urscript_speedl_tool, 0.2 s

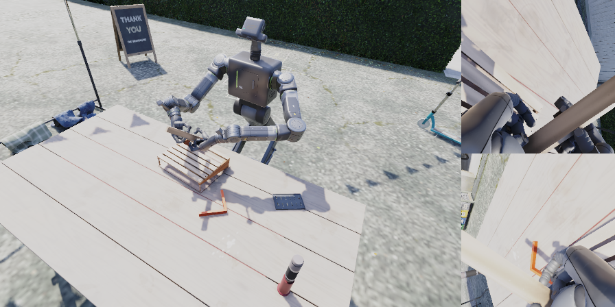R -167 691 931, 82 1 -58, -38 75 -53, 12, tips 17 28 107, 18 65 107, 6 45 63, -10 43 56, -22 42 51. L -160 726 972, -83 -4 55, 39 -74 54, 27, tips 16 -17 107, 17 -76 108, 6 -44 74, -10 -40 66, -21 -39 60. Base. Camera 948, 3 65 76, 100 -5 0

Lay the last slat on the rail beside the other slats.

speedl(in_tool([0.000, 0.000, 0.000, 0.00, 0.00, 0.00]), a=5) # right
rq_move(255) # right
set_thumb([0.000, 0.000, 0.000]) # right
set_index([0.000, 0.000, 0.000]) # right
set_middle([0.000, 0.000, 0.000]) # right
set_ring([0.000, 0.000, 0.000]) # right
set_little([0.000, 0.000, 0.000]) # right
speedl(in_tool([0.002, 0.001, 0.028, 0.00, 0.00, 0.00]), a=5) # left
rq_move(183) # left
set_thumb([0.000, 0.000, 0.000]) # left
set_index([0.000, 0.000, 0.000]) # left
set_middle([0.000, 0.000, 0.000]) # left
set_ring([0.000, 0.000, 0.000]) # left
set_little([0.000, 0.000, 0.000]) # left
set_base([0.000, 0.000, 0.00])
